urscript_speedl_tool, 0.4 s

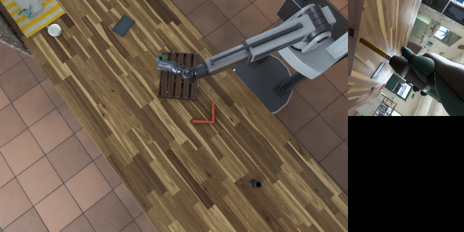R -87 1231 618, -21 26 94, -96 11 -25, 0, tips 65 96 78, 21 43 87, 5 34 82, -11 34 77, -28 41 73. Base. Camera 1434, -2 98 21, 100 2 0

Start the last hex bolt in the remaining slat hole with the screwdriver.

speedl(in_tool([0.063, 0.062, -0.191, -0.32, -0.05, -0.08]), a=5)
rq_move(255)
set_thumb([0.000, 0.000, 0.000])
set_index([0.000, 0.000, 0.000])
set_middle([0.000, 0.000, 0.000])
set_ring([0.000, 0.000, 0.000])
set_little([0.000, 0.000, 0.000])
set_base([0.000, 0.000, 0.000])
